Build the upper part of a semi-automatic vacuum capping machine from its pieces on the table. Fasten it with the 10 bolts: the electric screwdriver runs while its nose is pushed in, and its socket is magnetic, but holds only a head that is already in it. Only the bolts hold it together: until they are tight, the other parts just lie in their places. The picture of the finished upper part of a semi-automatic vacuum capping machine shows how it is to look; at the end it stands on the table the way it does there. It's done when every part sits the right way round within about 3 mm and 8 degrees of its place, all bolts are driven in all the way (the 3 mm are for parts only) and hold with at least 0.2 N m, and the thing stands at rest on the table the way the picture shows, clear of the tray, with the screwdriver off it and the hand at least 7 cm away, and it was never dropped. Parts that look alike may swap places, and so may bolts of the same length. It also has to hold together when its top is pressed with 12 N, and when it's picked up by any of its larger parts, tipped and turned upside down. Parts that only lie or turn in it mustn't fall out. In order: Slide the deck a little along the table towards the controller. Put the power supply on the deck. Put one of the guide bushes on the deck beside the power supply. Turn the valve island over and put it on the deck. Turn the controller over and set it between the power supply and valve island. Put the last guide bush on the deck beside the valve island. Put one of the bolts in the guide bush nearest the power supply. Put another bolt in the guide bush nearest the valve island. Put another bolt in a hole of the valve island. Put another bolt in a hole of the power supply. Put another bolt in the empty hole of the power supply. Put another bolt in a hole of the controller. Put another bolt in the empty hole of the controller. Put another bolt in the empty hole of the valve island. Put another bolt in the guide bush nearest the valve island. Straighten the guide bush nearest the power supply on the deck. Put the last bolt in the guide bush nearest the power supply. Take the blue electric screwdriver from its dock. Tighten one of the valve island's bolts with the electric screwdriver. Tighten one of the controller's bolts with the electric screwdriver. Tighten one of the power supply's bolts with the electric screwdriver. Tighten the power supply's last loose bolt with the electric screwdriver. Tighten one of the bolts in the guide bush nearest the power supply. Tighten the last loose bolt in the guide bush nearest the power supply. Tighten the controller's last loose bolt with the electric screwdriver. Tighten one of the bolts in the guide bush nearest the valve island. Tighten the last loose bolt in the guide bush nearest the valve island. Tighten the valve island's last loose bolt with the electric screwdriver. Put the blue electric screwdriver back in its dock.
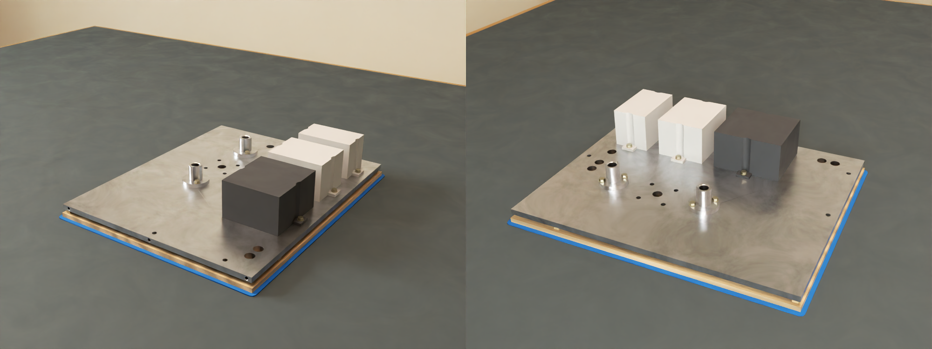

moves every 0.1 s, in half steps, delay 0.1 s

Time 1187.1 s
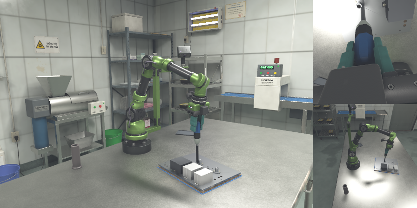C510 R544579515494599512418502443031e492500557

hold
hold
R499512501
hold
hold
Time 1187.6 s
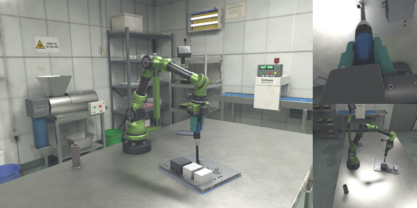C510 R544579515494599512418502443031e492500557

R500514500
hold
R499512501
hold
hold
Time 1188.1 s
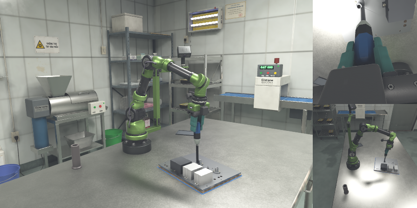C510 R544580515494599512418502443031e492500557

hold
hold
R500512500
hold
R499512501
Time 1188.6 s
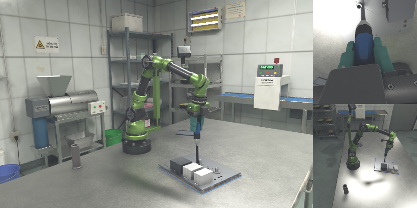C510 R544580515494599512418502443031e492500557

hold
R499512501
hold
hold
R499512501
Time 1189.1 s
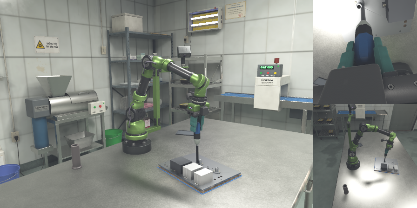C510 R544580515494599512418502443031e492500557

hold
R499512501
hold
R499514501
hold
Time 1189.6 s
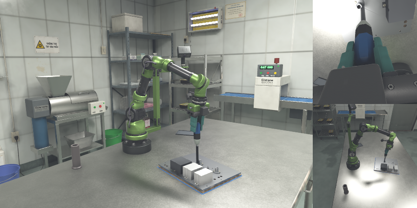C510 R544580515494599512418502443031e492500557

hold
R499512501
hold
hold
R499512501
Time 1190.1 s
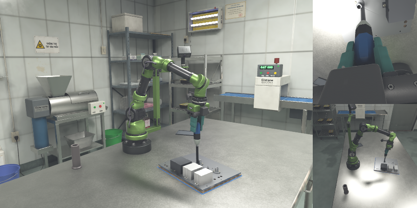C510 R544580515494599512418502443031e492500557

R499514501
hold
R500512500
hold
hold
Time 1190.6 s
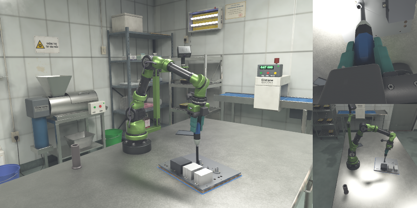C510 R544580515494599512418502443031e492500557

R499512501
hold
hold
hold
hold
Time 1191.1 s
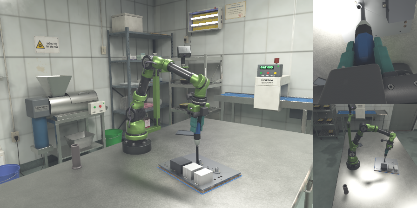C510 R544580515493599512418501443031e493500557

hold
hold
hold
hold
hold
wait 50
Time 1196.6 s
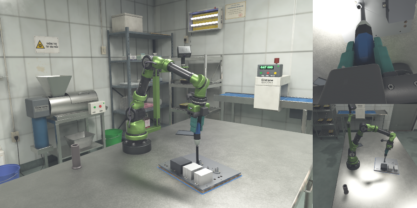C510 R544580515494599512418501443031e492500557

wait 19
R499510501
R497504500
R496496501
R489490497
R480484491499500504500
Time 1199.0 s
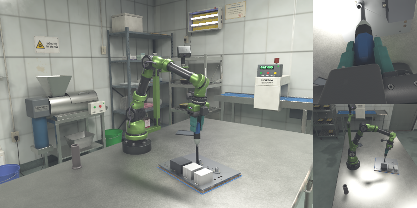C510 R544579515494599512418502443031e492500557

R470478479496500510500
R468482470496500513500
R472490472497500508500
R479494476497500506500
R486498486
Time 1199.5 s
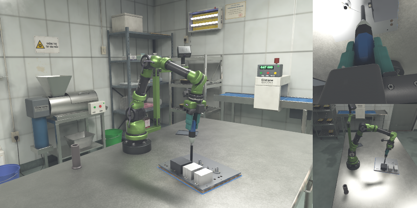C510 R537576509488599510418496443031e491500557

R493500493
hold
hold
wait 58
R499498501
R497500503
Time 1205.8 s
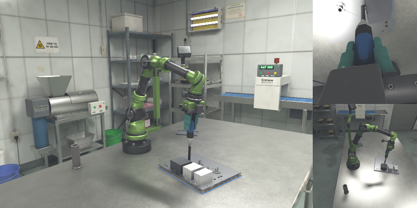C510 R535576507487599509418494443031e491500557

R494500503
R492502503
R492504503
R494504503
R496504501
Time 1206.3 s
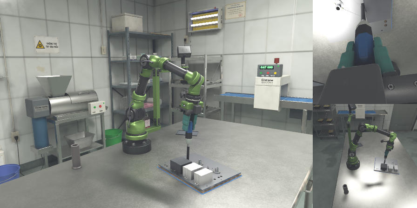C510 R533577508487599509418495443031e490499557

R497502500
R499500499
hold
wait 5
R500500500499500501500
hold
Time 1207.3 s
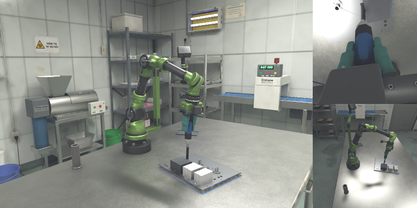C510 R533578508487599509418495443031e489499557

hold
R499498499
hold
hold
hold
hold
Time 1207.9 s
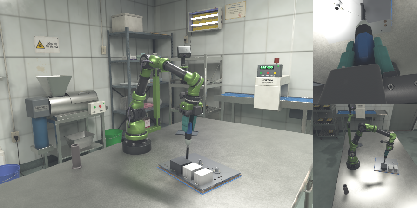C510 R533578508487599509418494443031e489499557

hold
R500500500
R499508499
R499518499
R499524499
R499524499
R499516499
R497512500
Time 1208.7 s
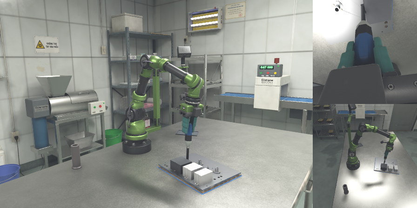C510 R533580508487599509418495443030e490499557

hold
R497510500499500501500
hold
R497512500
hold
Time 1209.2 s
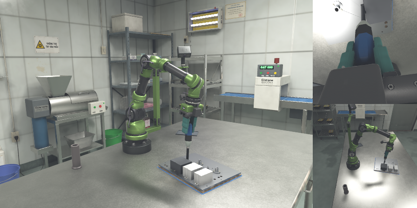C510 R533580508487599509418495443030e490499557

hold
hold
hold
R497512500
hold
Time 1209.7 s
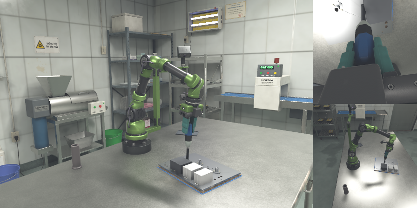C510 R533580508487599509418495443030e490499557

hold
R497512500
hold
hold
R497514500
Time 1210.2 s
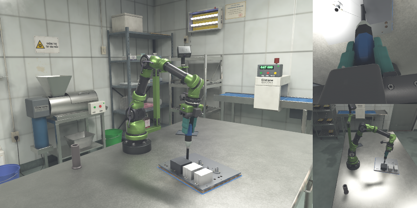C510 R533580508487599509418495443030e490499557

hold
hold
R497512500
hold
hold
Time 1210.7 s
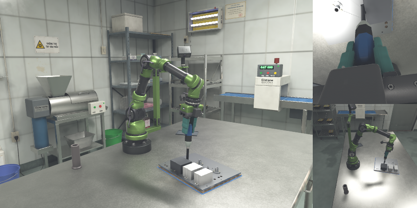C510 R533580508487599509418495443030e490499557

hold
hold
R497512500
hold
hold
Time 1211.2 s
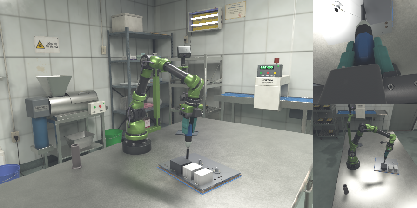C510 R533580508487599509418495443030e490499557

R497512500
hold
hold
hold
R497512500
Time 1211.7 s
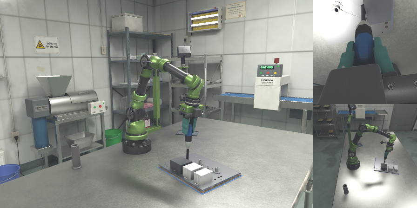C510 R533580508487599509418495443030e490499557

hold
hold
hold
hold
hold
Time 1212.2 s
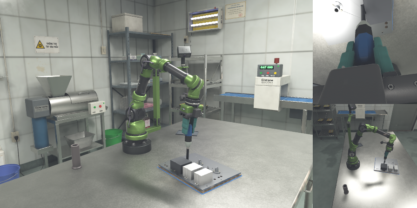C510 R533581508487599509418495443030e490499557

R497512500
hold
hold
hold
hold
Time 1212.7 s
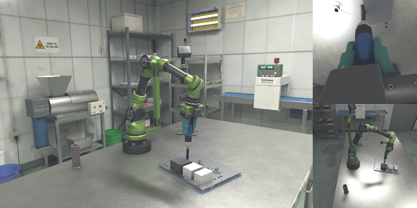C510 R533581508487599509418495443030e490499557

hold
hold
hold
hold
hold
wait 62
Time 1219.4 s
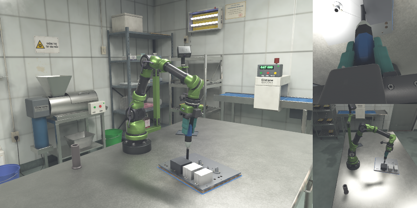C510 R533581508487599509418495443030e490499557

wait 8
R499510499
R500508497
R501502499
R503494500499500499500
R504480501
R507464504
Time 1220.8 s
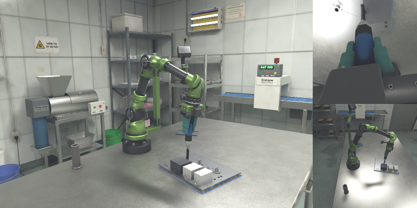C510 R533580508487599509418494443030e490500556

R504440507499498499500
R496428510500496500500
R480422508500494500500
R460424503500492500500
R438434491501490499500
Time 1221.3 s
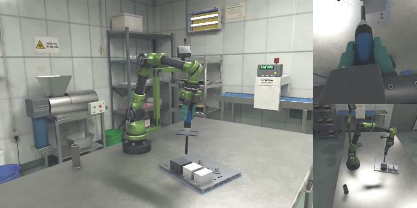C510 R532565510487599508420494441030e486497560

R421448483501486499500
R408464476500484500500
R401476469500482500500
R397484464503482500500
R395488466503482500500
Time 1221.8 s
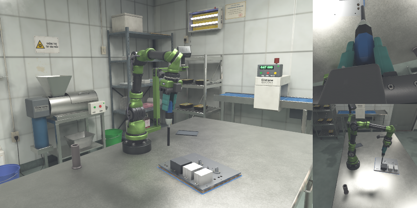C510 R508552504487599507429496430030e476495566

R394490467500482500500
R394492470500484500500
R394492473500484500500
R393494477500486500500
R391496484500486500500
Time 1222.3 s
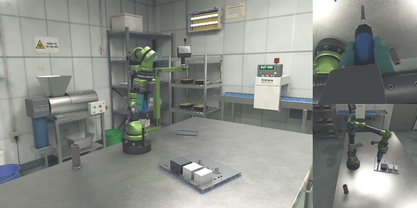C510 R479550497487599506441497420030e471494569

R391496493501486501500
R393496505501486501500
R392496514500486500500
R394496521500486500500
R394498527500486500500
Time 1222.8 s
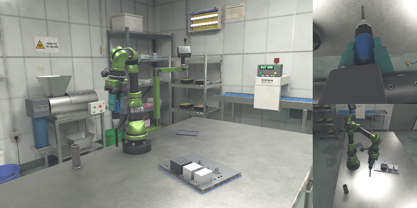C510 R450550497486599505451497413030e467494571

R397498532500484500500
R399498538501484501500
R404500548501484501500
R405502555501482499500
R408502555501482499500
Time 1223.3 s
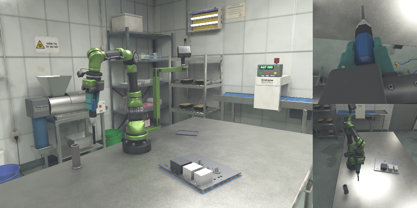C510 R423550508486599503464498407030e464494576

R409502554501482501500
R415506542501484501500
R424512531501486501500
R442514518501490501500
R462512510500494500500
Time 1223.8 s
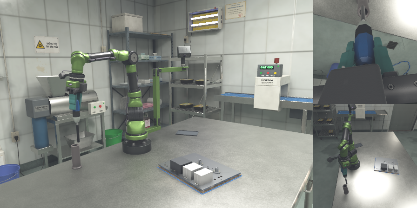C510 R401552520485599502479499402030e463494576

R482508501500496500500
R493504499
hold
R500500500
hold
hold
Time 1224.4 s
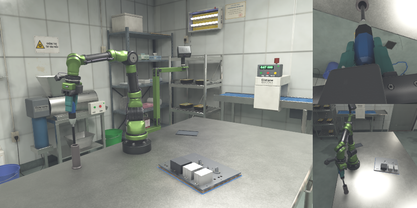C510 R397554521485599502481499402030e463494572

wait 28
R500500500
R500502500
R500514500
R501526499501500499500
R501538499
R500548500
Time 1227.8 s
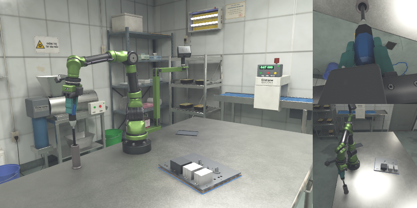C510 R397557520485599502481500402030e463494571

R499554501
R499556501
R500554500
R500552500
R500544500
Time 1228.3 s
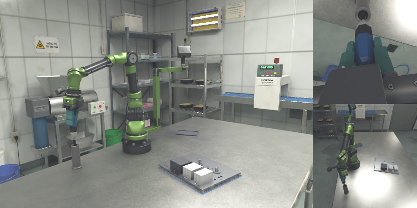C510 R397572520486599503481500402030e463494567

R500536500
R500528500
R500524500
R500516500
R500508500
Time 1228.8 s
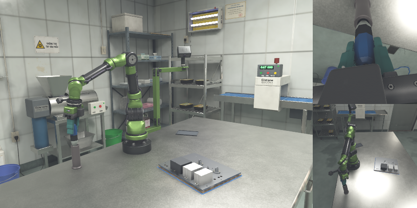C510 R397582520486599503481500402030e463495562

R499502499
hold
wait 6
R499502499499500501524
hold
hold
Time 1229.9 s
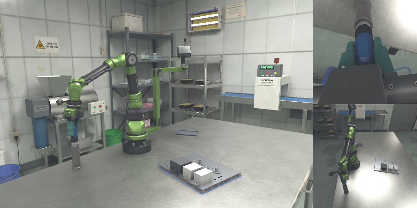C510 R397583520486599503481500402030e463495561

hold
hold
hold
hold
R500496500
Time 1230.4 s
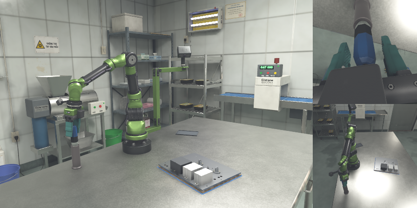C510 R397583520486599503481500402054e463495561

R501492501
R503480500
R504468499
R507452499
R508446500
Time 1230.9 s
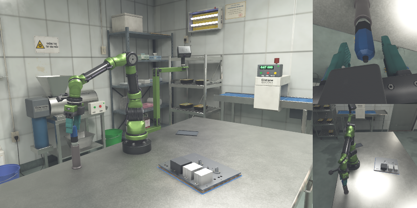C510 R398578520486599502481500402054e463495564

R507450499
R507462499
R504478499
R501492499
R501498499
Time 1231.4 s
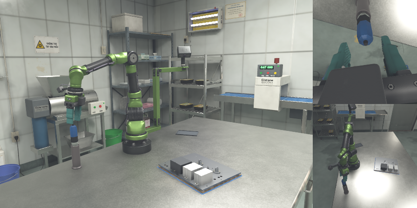C510 R400568520486599502481500402054e463494570

hold
hold
hold
hold
hold
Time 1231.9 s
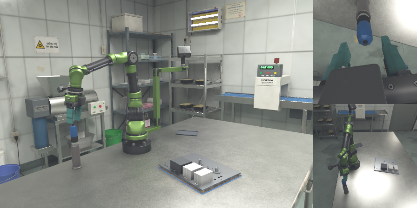C510 R400568520486599503481500402054e463494570

hold
hold
hold
hold
hold
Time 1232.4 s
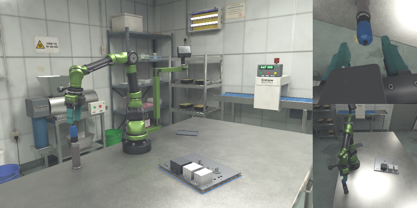C510 R400568520486599503481500402054e463494570

done
